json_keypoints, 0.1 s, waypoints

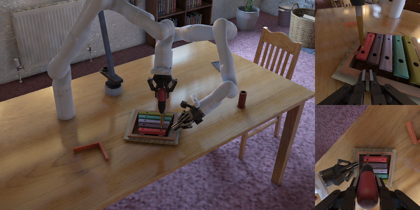R 504 -35 249, 0 0 -100, -68 -74 0, 35. L 529 44 49, -37 -70 -61, -89 46 0, 7. Camera 1622 -916 1126, -66 51 -55, 60 80 2
{"right": {"points": [504.1, -34.8, 368.8, 522.8, -14.5, 248.8, 485.8, -55.0, 248.8]}, "left": {"points": [573.3, 128.0, 122.3, 517.5, 50.1, 48.9, 541.2, 37.7, 48.8]}}

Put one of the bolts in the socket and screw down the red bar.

{"right": {"points": [503.0, -34.4, 365.0, 510.6, -27.7, 245.0, 497.1, -42.4, 245.0]}, "left": {"points": [572.9, 128.8, 121.4, 516.7, 51.2, 47.8, 541.8, 38.1, 47.7]}}
